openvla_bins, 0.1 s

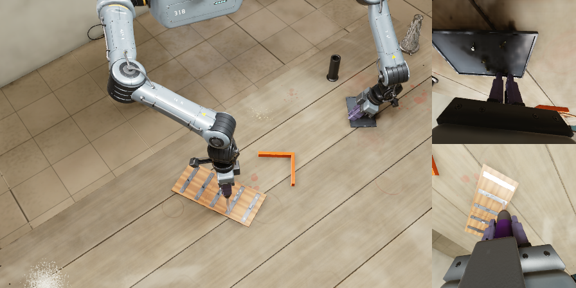R 32 132 1606, 8 58 81, 12 81 -58, 33. L 518 -107 1923, -40 46 79, -19 81 -56, 10. Base. Camera 1563, -7 -58 -81

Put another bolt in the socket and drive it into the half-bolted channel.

128 128 128 128 128 128 0 128 128 128 128 128 128 28 128 128 128
